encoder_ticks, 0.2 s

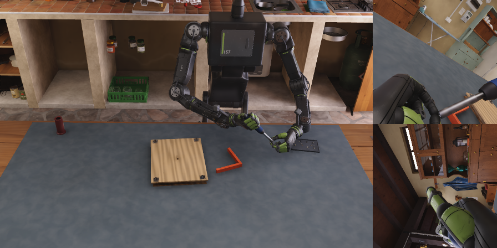R joints 29 16 -63 82 54 39 100, 498 67 287, 9 71 70, 99 -3 -10, 0, tips 65 95 80, 22 46 73, 5 45 74, -12 42 73, -29 45 71. L joints 2 27 -12 83 111 -40 -10, 472 147 81, 6 -96 -26, -100 -6 0, 0, tips 18 -39 106, 19 -52 108, 6 -43 70, -10 -41 62, -21 -40 56. Torso joints 469. Base. Camera 1916 -252 1201, -82 0 -57, 0 100 1
2378,2228,1332,2984,2666,2495,3187,0,65,95,80,22,46,73,5,45,74,-12,42,73,-29,45,71,2073,2360,1908,2994,3310,1593,1929,0,18,-39,106,19,-52,108,6,-43,70,-10,-41,62,-21,-40,56,469,0,0,2048

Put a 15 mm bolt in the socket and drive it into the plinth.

2377,2228,1334,2987,2667,2492,3184,0,64,95,79,23,46,70,5,45,69,-12,42,70,-29,45,70,2057,2347,1920,3006,3306,1615,1912,0,18,-40,105,19,-50,107,6,-43,70,-10,-41,61,-21,-40,56,469,0,0,2048
